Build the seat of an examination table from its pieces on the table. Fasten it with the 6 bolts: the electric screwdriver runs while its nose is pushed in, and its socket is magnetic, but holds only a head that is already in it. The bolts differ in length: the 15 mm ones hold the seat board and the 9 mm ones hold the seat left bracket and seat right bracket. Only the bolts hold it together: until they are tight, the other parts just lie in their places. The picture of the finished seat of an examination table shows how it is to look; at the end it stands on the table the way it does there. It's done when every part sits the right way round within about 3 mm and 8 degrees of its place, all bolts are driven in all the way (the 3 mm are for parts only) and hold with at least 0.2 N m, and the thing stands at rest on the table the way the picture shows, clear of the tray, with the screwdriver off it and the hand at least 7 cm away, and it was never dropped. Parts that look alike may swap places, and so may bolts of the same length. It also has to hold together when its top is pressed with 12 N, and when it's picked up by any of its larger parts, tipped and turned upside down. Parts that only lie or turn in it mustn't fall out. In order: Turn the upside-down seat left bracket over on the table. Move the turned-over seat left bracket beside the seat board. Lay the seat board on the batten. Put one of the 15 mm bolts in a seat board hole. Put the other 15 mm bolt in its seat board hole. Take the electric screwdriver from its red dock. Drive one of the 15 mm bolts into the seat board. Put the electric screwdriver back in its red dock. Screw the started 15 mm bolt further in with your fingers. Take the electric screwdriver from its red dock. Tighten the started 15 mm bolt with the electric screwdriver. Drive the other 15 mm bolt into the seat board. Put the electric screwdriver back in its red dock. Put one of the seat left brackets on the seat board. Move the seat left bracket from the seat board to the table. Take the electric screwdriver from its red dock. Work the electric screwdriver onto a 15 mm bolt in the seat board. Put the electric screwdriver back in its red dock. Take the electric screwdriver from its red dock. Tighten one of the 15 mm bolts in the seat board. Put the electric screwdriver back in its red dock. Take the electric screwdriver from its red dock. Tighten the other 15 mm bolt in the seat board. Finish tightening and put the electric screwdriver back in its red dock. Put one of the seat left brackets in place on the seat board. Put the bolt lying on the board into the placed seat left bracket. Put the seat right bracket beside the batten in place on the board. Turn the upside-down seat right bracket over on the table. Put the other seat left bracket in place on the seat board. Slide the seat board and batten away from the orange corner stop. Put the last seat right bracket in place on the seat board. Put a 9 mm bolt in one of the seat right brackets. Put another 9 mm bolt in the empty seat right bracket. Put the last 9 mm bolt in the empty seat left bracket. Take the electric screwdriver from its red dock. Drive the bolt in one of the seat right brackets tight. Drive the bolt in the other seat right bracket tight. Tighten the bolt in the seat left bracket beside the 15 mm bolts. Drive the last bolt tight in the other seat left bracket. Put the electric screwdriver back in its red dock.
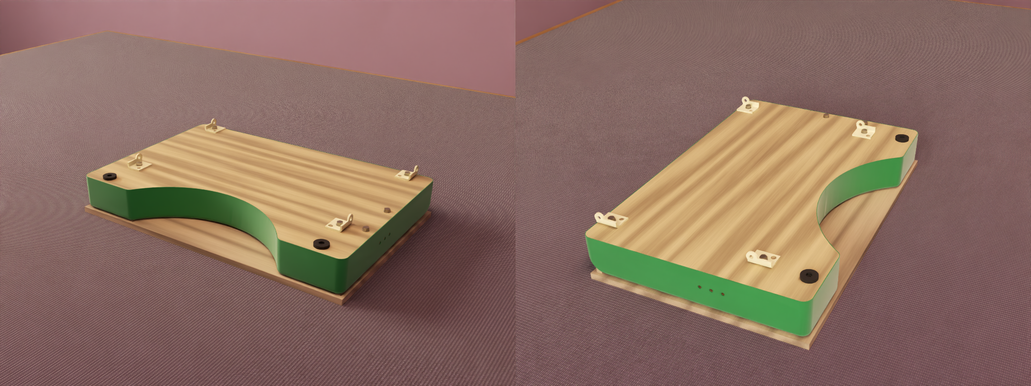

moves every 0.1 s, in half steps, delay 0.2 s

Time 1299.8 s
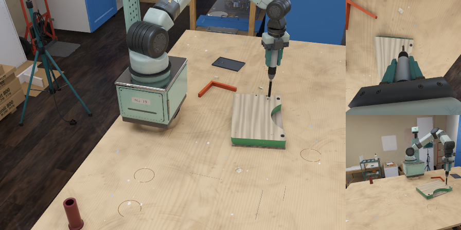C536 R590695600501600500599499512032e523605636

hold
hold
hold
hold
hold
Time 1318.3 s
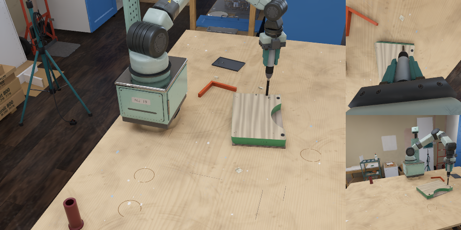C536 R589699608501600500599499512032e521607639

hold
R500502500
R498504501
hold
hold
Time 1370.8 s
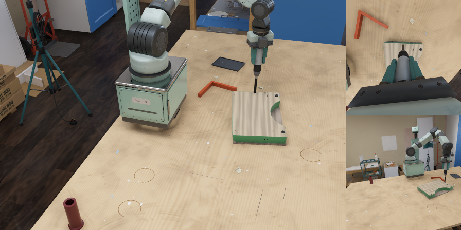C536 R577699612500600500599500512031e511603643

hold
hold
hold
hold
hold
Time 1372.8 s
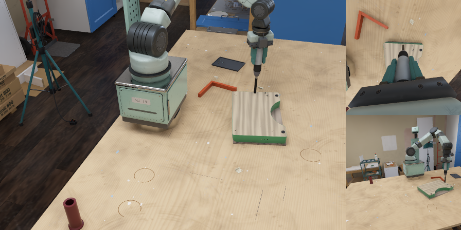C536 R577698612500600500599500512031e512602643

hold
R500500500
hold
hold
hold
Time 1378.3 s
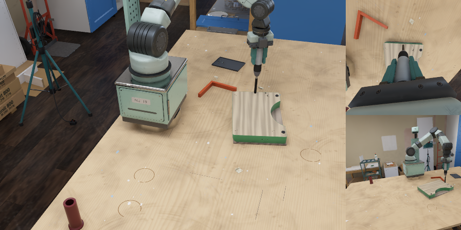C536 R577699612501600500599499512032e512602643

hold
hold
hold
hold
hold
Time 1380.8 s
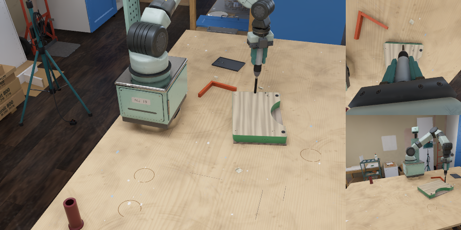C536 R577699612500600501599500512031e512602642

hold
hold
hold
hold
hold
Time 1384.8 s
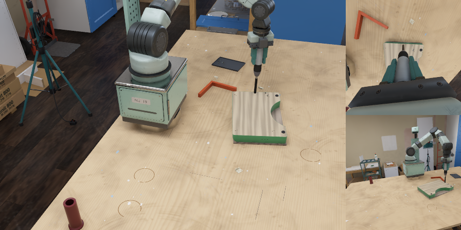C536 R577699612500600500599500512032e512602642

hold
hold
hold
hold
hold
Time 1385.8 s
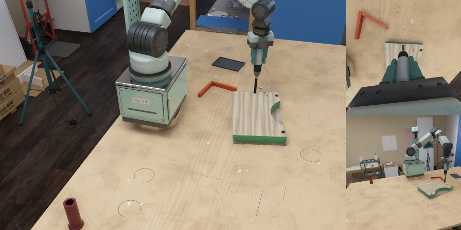C536 R577699612500600500599500512031e512603643

hold
hold
hold
hold
hold
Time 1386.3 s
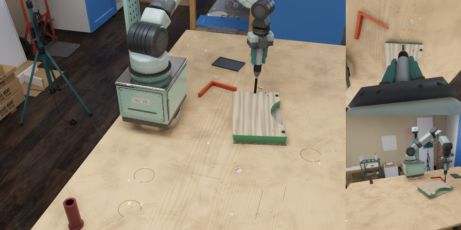C536 R577699612500600501599500512031e512602642

hold
hold
hold
hold
hold
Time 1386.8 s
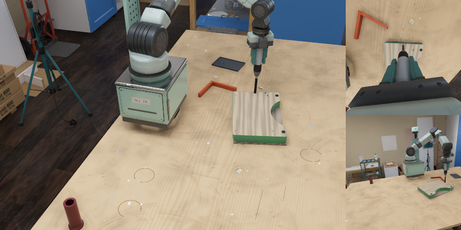C536 R577699612501600500599500512032e512603643

hold
R500498500
hold
hold
hold
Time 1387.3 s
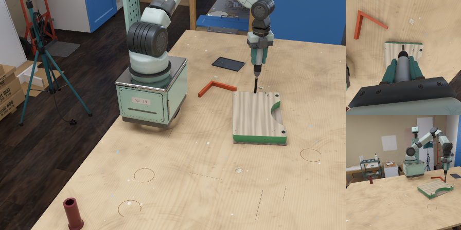C536 R577699612500600500599500512031e512603642

hold
hold
R500500500
hold
hold
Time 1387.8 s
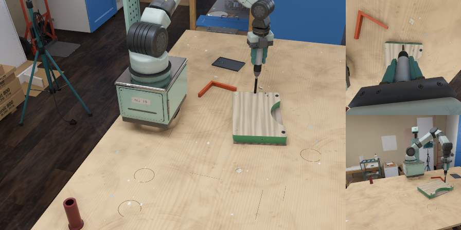C536 R577699612500600499599500511031e512603643

R500500500
hold
hold
R500502500
R500500500
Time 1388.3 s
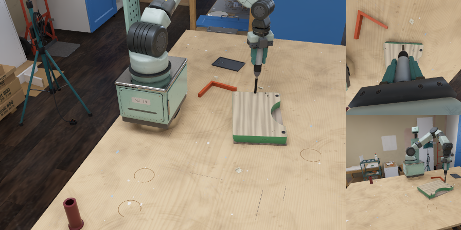C536 R577699612500600500599500512032e512603643

hold
hold
hold
hold
hold
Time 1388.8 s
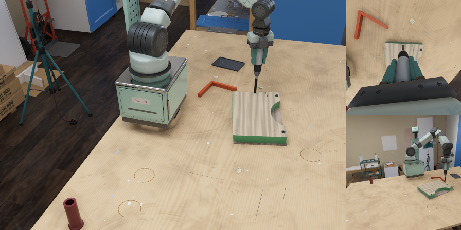C536 R577699612500600500599500511031e512603643

hold
hold
hold
hold
hold
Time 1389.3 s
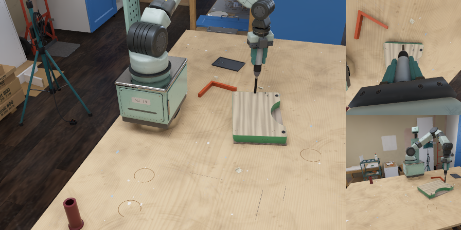C536 R577699612500600500599500512031e512603643

hold
R500496500
R500494500
R500490500
R500486500
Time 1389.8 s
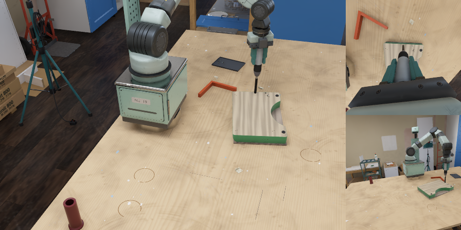C536 R577699612500600500599500511031e512602643

R502486499
R500488500498500501500
R499486498
R500486500
R500490500
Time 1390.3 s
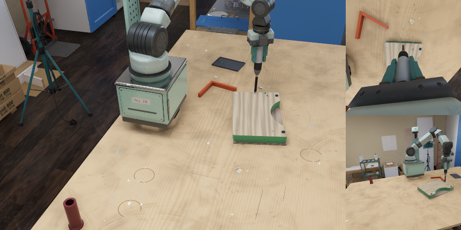C536 R577696612500600499599500511032e511601642

hold
hold
hold
hold
hold
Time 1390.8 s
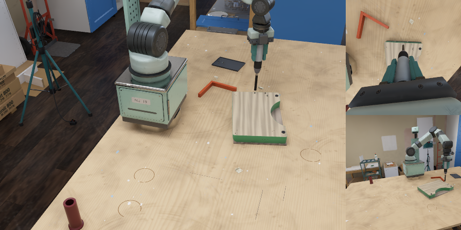C536 R577695612500600499599500511032e510600642

hold
hold
hold
hold
hold
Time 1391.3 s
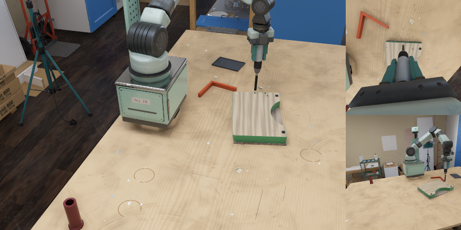C536 R577695612500600499599500511032e510601642

hold
hold
hold
hold
hold
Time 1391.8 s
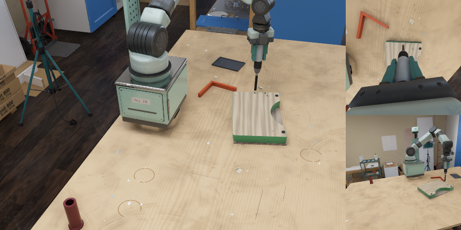C536 R577695612500600499599500511032e510601642

hold
hold
hold
hold
hold
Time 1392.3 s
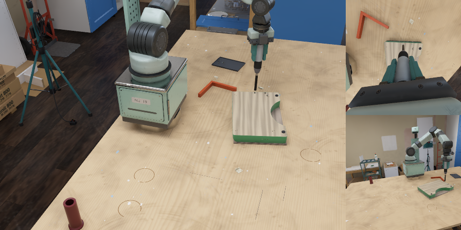C536 R577695612500600499599500511032e510601642

hold
hold
hold
hold
hold
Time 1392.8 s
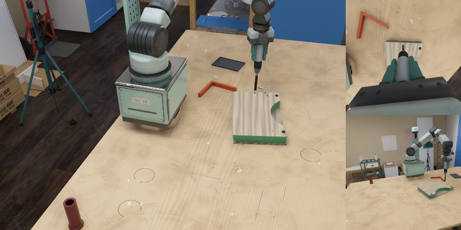C536 R577695612500600499599500511032e510601642

hold
hold
hold
hold
hold
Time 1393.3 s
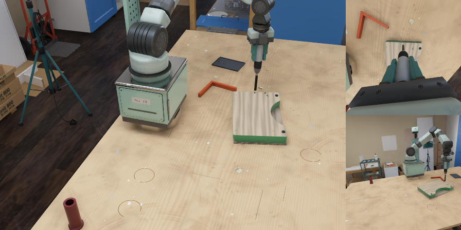C536 R577695612500600499599500511032e510601642

hold
hold
hold
hold
hold
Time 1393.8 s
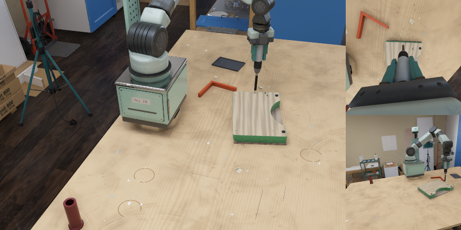C536 R577695612500600499599500511032e510601642

hold
hold
hold
hold
hold
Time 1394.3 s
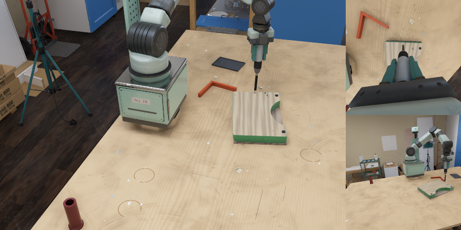C536 R577695612500600499599500511032e510601642

hold
hold
hold
hold
hold
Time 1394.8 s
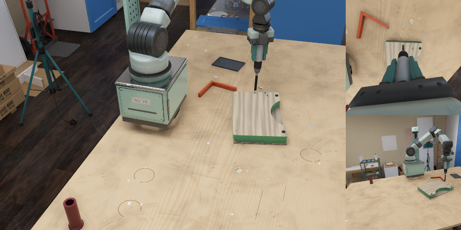C536 R577695612500600499599500511032e510601642

hold
hold
hold
hold
hold
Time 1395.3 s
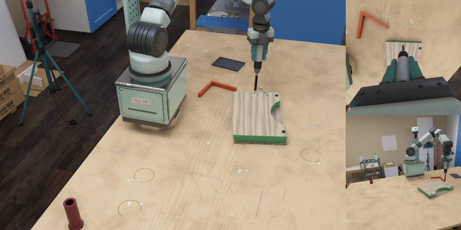C536 R577695612500600499599500511032e510601642

hold
hold
R500498494
R501498485e504504501
R503498478
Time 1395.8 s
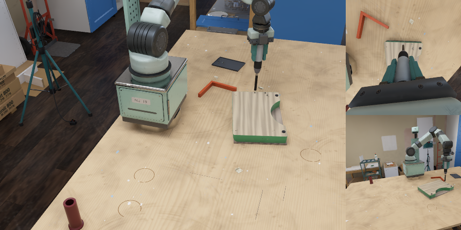C536 R577695611500600499599500511032e510600642

R503498478497500499500
R501498485
R500498494
hold
hold
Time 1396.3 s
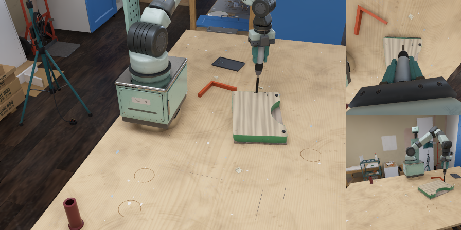C536 R578695607501600498599500511032e512601641

hold
hold
hold
hold
hold
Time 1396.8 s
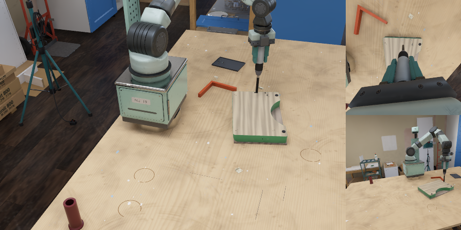C536 R578695607501600498599500511032e512601641

hold
hold
hold
hold
hold
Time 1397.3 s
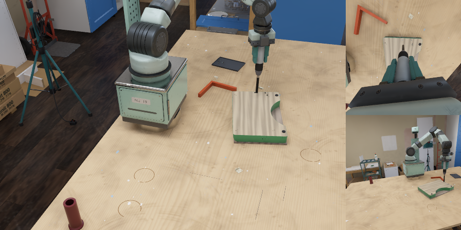C536 R578695607501600498599500511032e512601641

hold
hold
hold
hold
hold
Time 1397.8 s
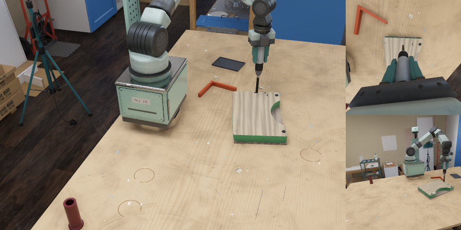C536 R578695607501600498599500511032e512601641

hold
hold
hold
hold
hold
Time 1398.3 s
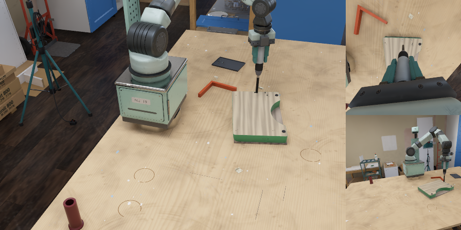C536 R578695607501600498599500511032e512601641

hold
hold
hold
R499498503
hold
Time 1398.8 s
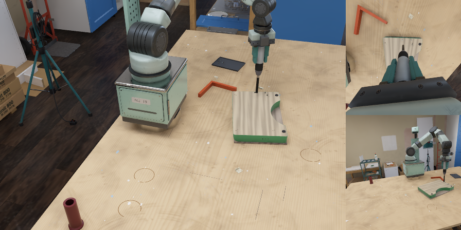C536 R578695607501600498599500511032e512601641

hold
hold
hold
hold
hold
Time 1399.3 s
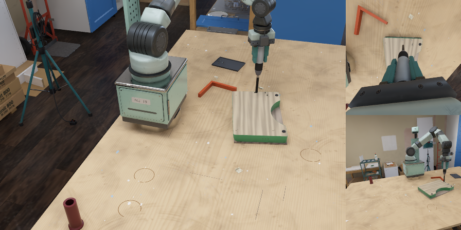C536 R578695607501600498599500511032e512601642

hold
hold
hold
hold
hold
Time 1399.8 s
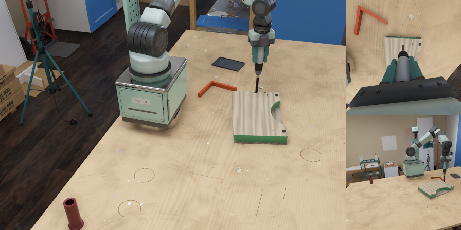C536 R578695607501600498599500511032e512601642

hold
hold
hold
hold
hold
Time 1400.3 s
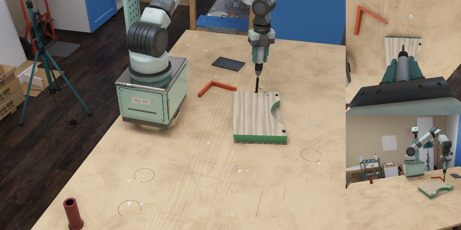C536 R578695607501600498599500511032e512601642

hold
hold
R499498504
R498498513
R498498520
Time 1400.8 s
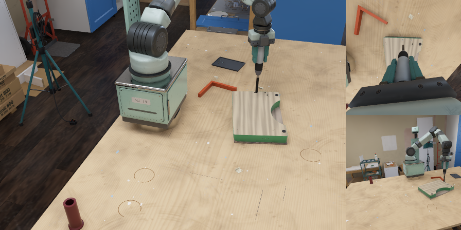C536 R578695608501600498599500511032e511601642

R498500513
hold
hold
hold
hold
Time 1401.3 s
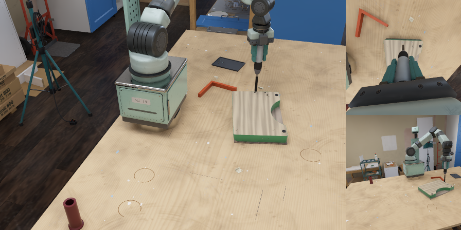C536 R577695610501600498599500511032e510601643

hold
hold
hold
hold
hold
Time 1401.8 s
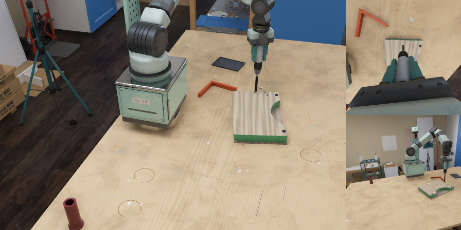C536 R577695610501600498599500511032e510601643

hold
hold
hold
hold
hold
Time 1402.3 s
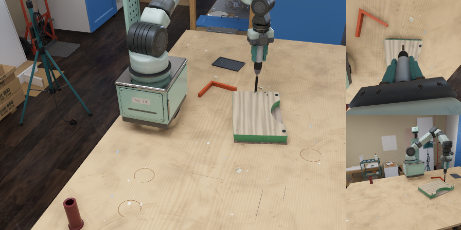C536 R577695610501600498599500511032e510601643

hold
hold
hold
hold
R501498502
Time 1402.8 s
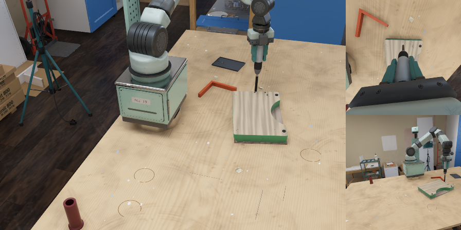C536 R577695610501600498599500511032e510601643

R499496504
hold
R499496503
hold
hold
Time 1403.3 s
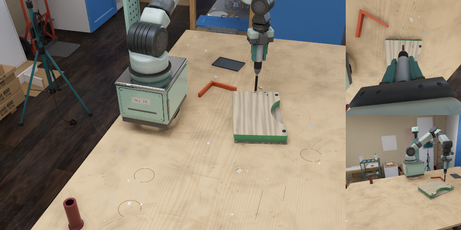C536 R577695611501600498599499511032e510601643

hold
hold
hold
hold
hold
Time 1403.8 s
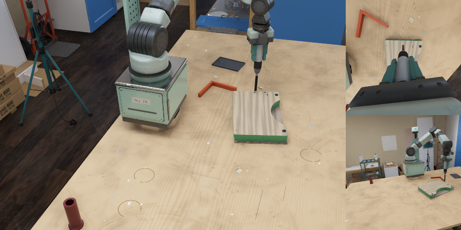C536 R577695611501600498599500511032e510601643

hold
hold
hold
hold
hold
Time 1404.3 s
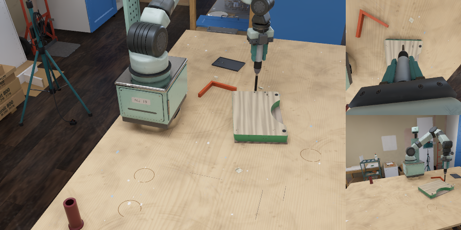C536 R577695611501600498599500511032e510601643

hold
hold
hold
hold
hold
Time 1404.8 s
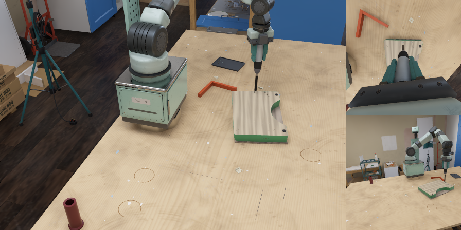C536 R577695611501600498599500511032e510601643

hold
R501498502
hold
R501500502
hold
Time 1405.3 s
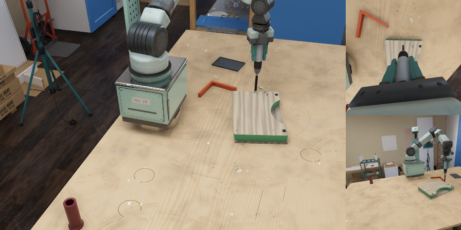C536 R577695611501600498599499511032e510601643

hold
hold
hold
hold
hold
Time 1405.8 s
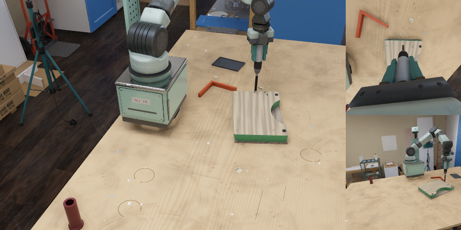C536 R577695611501600498599500511032e510601643

hold
hold
hold
hold
hold
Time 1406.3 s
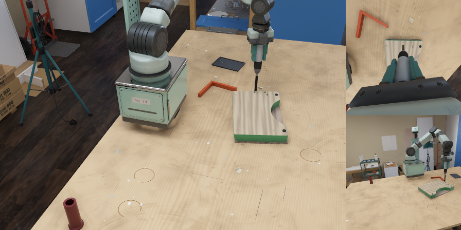C536 R577695611501600498599500511032e510601643

hold
hold
hold
hold
hold
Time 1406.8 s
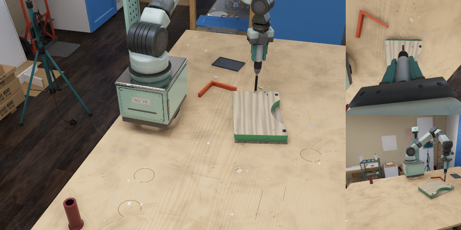C536 R577695611501600498599500511032e510601643

hold
R501498502
R499500504
R499502509
R500504511
